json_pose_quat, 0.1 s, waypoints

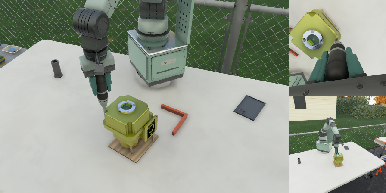R 372 347 299, -1 0 -100, 100 0 -1, 35. Camera 514 995 810, -32 -69 -65, -91 42 0
{"arm": {"position": [0.372, 0.347, 0.299], "rotation": [0.002, -0.707, -0.708, 0.004], "gripper": 0.035}}

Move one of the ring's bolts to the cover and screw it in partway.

{"arm": {"position": [0.369, 0.349, 0.299], "rotation": [0.000, -0.705, -0.710, 0.001], "gripper": 0.000}}
